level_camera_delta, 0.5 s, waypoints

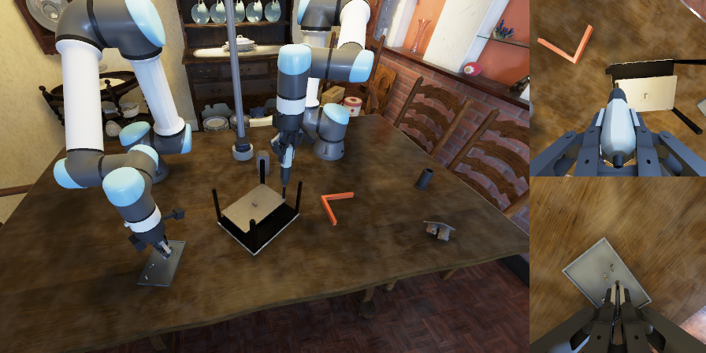R -296 623 383, 3 100 3, 76 0 -65, 2. L 68 430 600, -1 100 0, -75 -1 -67, 32. Camera 1446, 0 66 76, 100 0 0

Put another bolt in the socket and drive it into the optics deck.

R520461576550505452498 L365424492500500500490
